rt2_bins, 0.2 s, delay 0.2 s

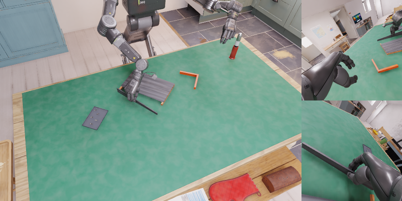R 627 -320 798, 2 -3 -100, 52 -85 4, 0, tips 16 38 123, 24 53 125, 6 53 125, -10 43 56, -22 42 51. L 545 321 1001, 15 -33 -93, -83 47 -30, 28, tips 15 -26 124, 23 -68 125, 6 -68 125, -10 -40 66, -21 -39 60. Base. Camera 1476 -574 1826, -59 26 -76, 39 92 1

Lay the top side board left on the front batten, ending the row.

0 128 128 133 129 129 129 255 128 128 128 128 128 128 128 128 128 128 128 128 128 128 128 128 128 128 128 128 128 182 128 128 128 128 128 128 128 128 128 128 128 128 128 128 128 128 128 128
